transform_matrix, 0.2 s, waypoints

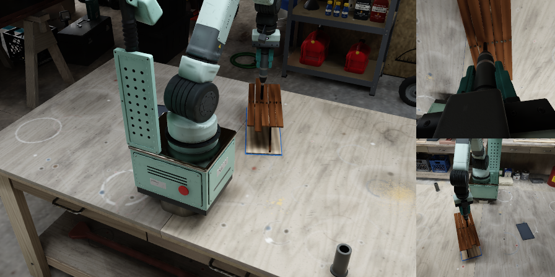R 469 -72 288, 0 0 -100, 38 -92 0, 31. Camera -927 -554 1003, 72 37 -58, 45 -89 -1
matrix: 0.924 0.382 -0.003 0.469 0.382 -0.924 -0.002 -0.072 -0.003 0.000 -1.000 0.288; gripper: 0.031

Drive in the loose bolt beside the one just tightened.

matrix: 0.929 0.371 -0.002 0.457 0.371 -0.929 0.001 -0.080 -0.001 -0.002 -1.000 0.286; gripper: 0.000
